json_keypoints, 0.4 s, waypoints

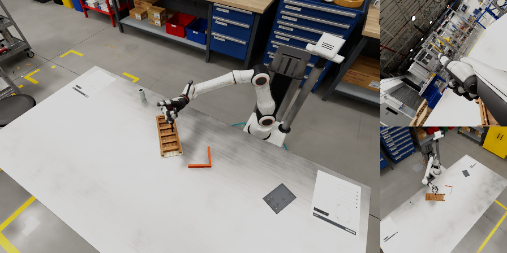R 583 -393 1005, 77 63 6, 63 -77 7, 0, tips 92 136 113, 31 53 87, 8 51 78, -17 52 68, -40 56 88. Base. Camera 1151 50 1847, -54 -32 -78, -51 86 0
{"arm": {"points": [490.6, -468.7, 998.0, 576.9, -384.9, 1004.2, 589.5, -400.4, 1005.5], "thumb": [91.5, 135.7, 113.2], "index": [31.2, 52.8, 86.5], "middle": [8.0, 50.6, 78.1], "ring": [-17.0, 51.9, 68.4], "little": [-39.9, 56.1, 88.1]}, "base": [0.0, 0.0, 0.000]}

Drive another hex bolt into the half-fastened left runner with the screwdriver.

{"arm": {"points": [491.2, -469.4, 992.4, 577.5, -385.7, 999.4, 590.1, -401.2, 1000.7], "thumb": [91.0, 136.3, 112.9], "index": [31.3, 56.7, 83.3], "middle": [7.8, 54.2, 78.1], "ring": [-17.2, 52.9, 66.7], "little": [-40.1, 57.2, 86.3]}, "base": [0.1, 0.0, 0.000]}
